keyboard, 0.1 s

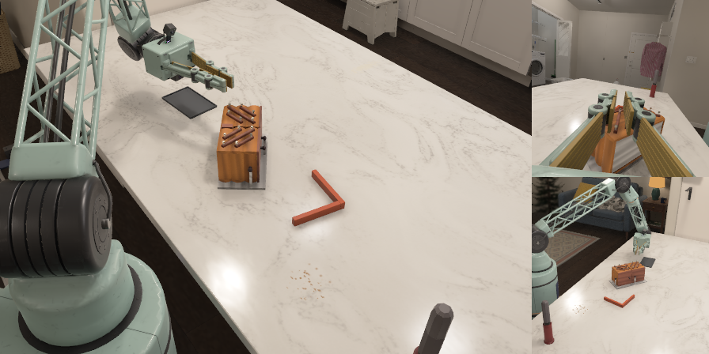R -109 645 1121, 75 0 -66, -66 0 -75, 15. Base. Camera 822, 0 65 76, 100 0 0

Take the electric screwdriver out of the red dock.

> r14
